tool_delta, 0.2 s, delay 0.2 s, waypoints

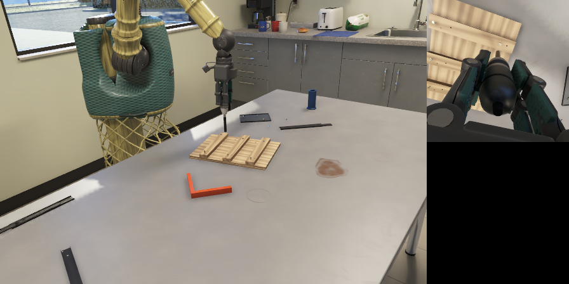R 17 426 1320, -5 100 0, 40 2 92, 33. Base. Camera 1374, -3 42 91, 100 6 0

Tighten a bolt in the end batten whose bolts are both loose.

R506500504500501502491 B500500500
